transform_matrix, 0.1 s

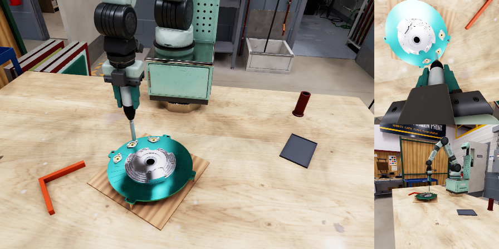R 362 -110 217, -1 0 -100, -2 -100 0, 35. Camera 916 107 600, -78 -6 -62, -11 99 3
matrix: 1.000 -0.021 -0.006 0.362 -0.021 -1.000 0.001 -0.110 -0.006 -0.001 -1.000 0.217; gripper: 0.035

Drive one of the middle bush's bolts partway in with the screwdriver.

matrix: 1.000 -0.022 -0.006 0.367 -0.022 -1.000 0.001 -0.117 -0.006 -0.001 -1.000 0.221; gripper: 0.000
